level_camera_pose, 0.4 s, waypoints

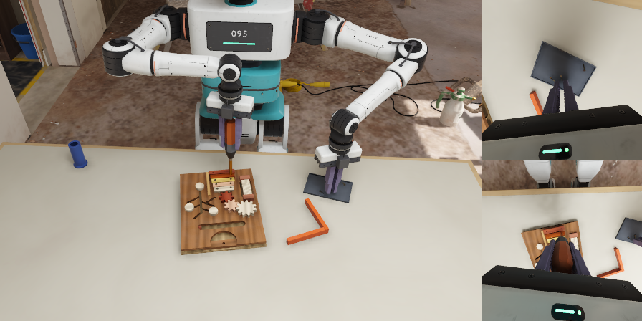R -30 807 1004, -1 100 0, 97 1 -23, 34. L 291 944 947, 0 100 -1, 97 1 24, 10. Base. Camera 975, 0 66 75, 100 0 0
R493702501499600500597501477034 L573736487500600499597501524010 B500500500

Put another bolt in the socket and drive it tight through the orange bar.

R493701501500600500597500477023
